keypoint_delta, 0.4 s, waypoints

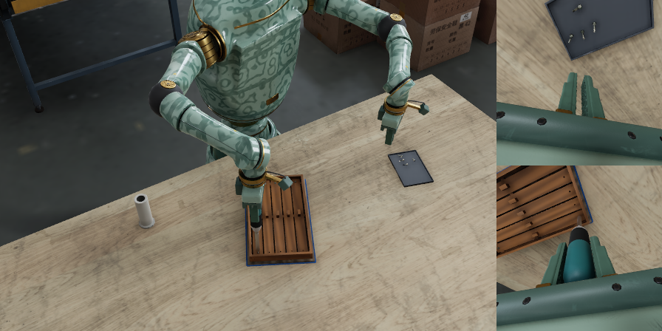R -44 1181 1051, 0 100 0, -12 0 -99, 31. L 377 1288 1432, -2 100 1, -42 0 -91, 9. Base. Camera 1374, -4 69 72, 100 5 0

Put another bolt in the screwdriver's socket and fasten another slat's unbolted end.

R500499500496500469503500531 L545545467510499490491500504 B500500500
